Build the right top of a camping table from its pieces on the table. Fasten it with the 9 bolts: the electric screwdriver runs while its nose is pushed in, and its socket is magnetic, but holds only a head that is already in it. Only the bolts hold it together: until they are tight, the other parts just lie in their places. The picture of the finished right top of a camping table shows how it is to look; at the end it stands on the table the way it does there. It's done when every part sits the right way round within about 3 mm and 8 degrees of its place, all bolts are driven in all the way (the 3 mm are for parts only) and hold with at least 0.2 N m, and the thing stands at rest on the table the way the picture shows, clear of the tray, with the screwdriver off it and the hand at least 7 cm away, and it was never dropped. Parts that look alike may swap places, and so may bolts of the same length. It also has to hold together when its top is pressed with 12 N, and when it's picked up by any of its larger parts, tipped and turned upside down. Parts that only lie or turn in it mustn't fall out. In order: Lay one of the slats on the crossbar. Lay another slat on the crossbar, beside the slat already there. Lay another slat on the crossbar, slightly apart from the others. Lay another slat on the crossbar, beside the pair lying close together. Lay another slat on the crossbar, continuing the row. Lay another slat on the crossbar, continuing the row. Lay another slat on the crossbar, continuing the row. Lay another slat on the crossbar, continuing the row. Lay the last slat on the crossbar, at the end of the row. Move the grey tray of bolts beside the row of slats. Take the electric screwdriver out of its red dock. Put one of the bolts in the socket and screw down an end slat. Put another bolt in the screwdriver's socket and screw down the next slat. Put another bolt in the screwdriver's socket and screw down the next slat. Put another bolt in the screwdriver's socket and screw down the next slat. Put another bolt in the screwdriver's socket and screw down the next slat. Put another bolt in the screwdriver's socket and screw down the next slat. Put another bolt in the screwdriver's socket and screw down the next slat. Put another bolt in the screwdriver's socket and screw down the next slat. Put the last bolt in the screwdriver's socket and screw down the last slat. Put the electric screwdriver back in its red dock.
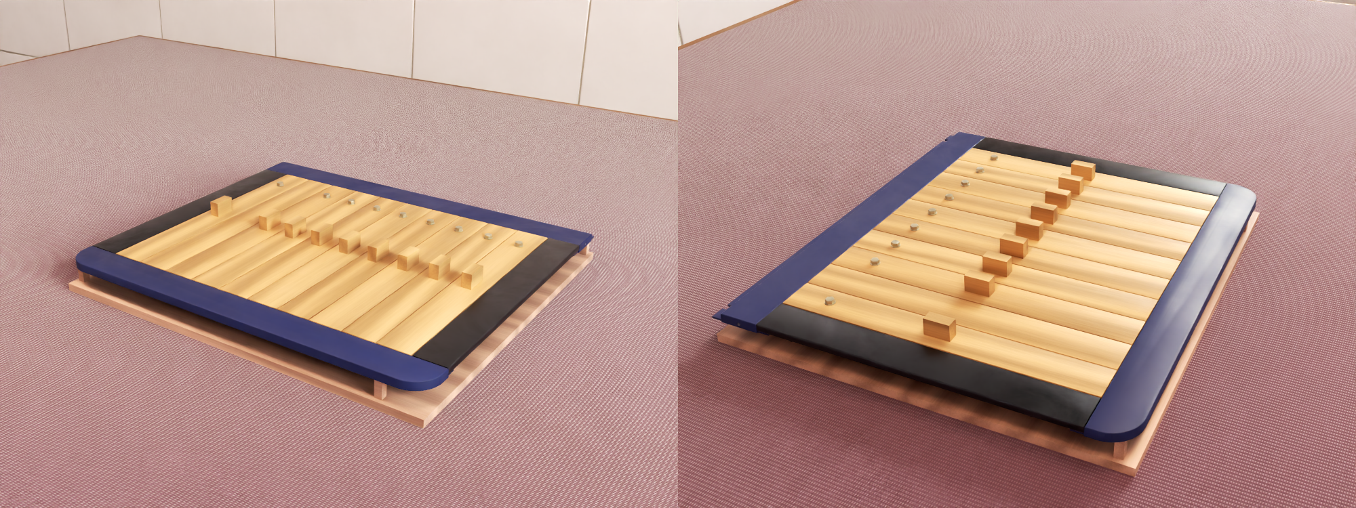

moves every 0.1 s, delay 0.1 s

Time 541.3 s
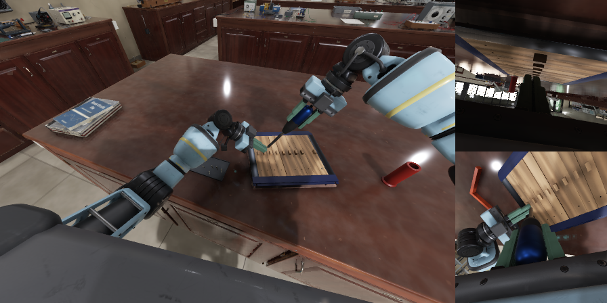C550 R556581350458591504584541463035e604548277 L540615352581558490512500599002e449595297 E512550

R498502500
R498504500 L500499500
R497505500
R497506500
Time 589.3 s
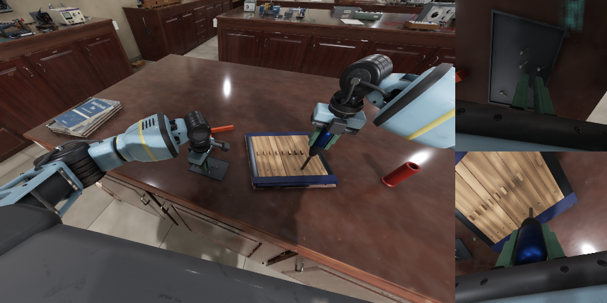C550 R574591335499600499593500463035e614546270 L479630340500600501463501407010e410576306 E512550

R500497501500497500500 L500504500
R500495500500498500500
R500494500
R500495500501499500500
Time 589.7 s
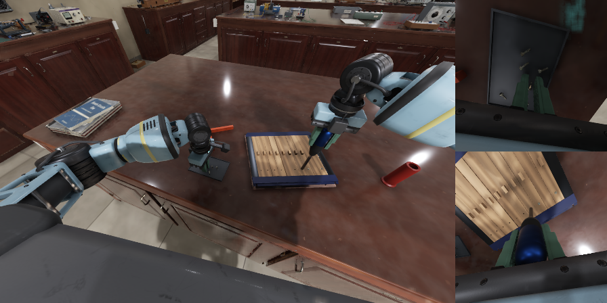C550 R574590335499600499594500467035e614546270 L479631340500600501464501407010e410576305 E512550

hold
hold
L499502500499500500497
hold
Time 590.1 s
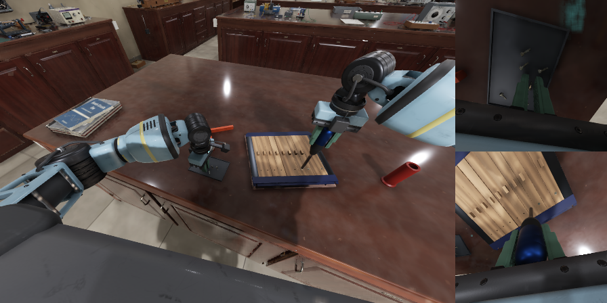C550 R574589335499600500595501467035e614546270 L479631340500600501464501407010e410576305 E512550

hold
L500502500500500500497
hold
hold
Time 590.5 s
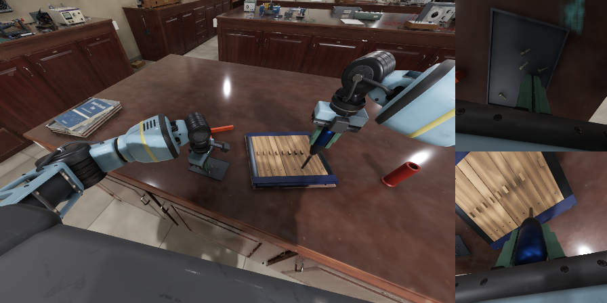C550 R574590335499600500595501467035e614546270 L479631340500600500464500407002e410576305 E512550

hold
hold
L500502500500500500505
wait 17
R500496500500501500500 L500500500
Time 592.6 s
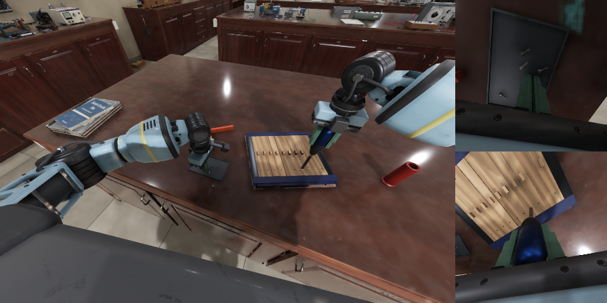C550 R574590335499600500595501467035e614546270 L479631340500600500464500407002e410576305 E512550

R500492500499502500500 L500496500
R500488500499503500500 L500487500
R499487499500504499500 L501477500500499500500
R499489499 L507474501500490497500
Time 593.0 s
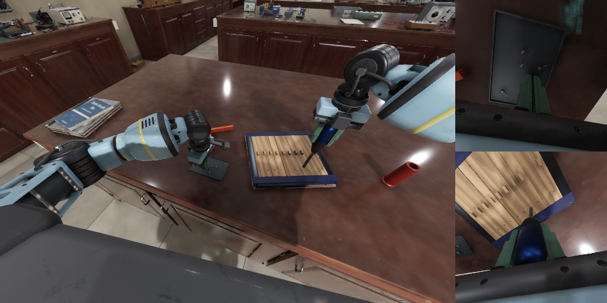C550 R574586335499600499593500464035e614544270 L479627340500600500464500407002e410575306 E512550

R500495500500501500500 L514478503498477494500e504495504
L522485505496464491500
L528493506494455488500
L531498506491451487500
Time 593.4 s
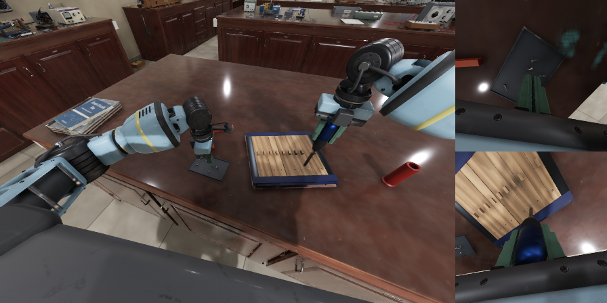C550 R574584335500600499593500462035e614543270 L487618341511599498504498400002e412574307 E512550

L531498507488451487500
L533498507485450487500
L534498507482449487500e516514497
L534498507479449488500
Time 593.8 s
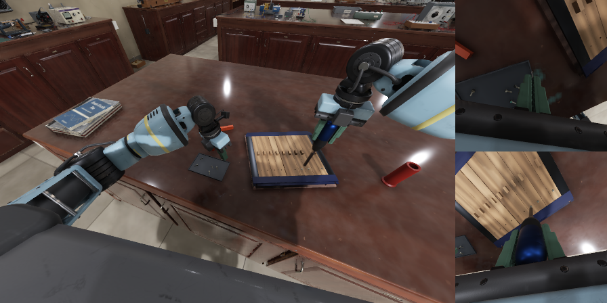C550 R574584335500600499593500462035e614543270 L501617344533594495569472433002e419580306 E512550

L532498507477452488500
L531498506475455489500
L531497507473456489500
L532497507470457489500
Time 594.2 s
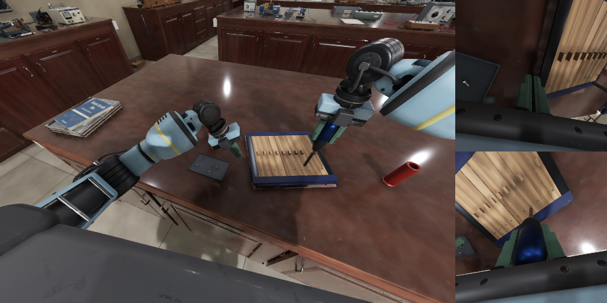C550 R574584335500600499593500462035e614543270 L515616347553585492585448507002e427587304 E512550

L531498507468460490500
L531497507466462490500e521508495
L530497507464463490500
L529497507464465491500
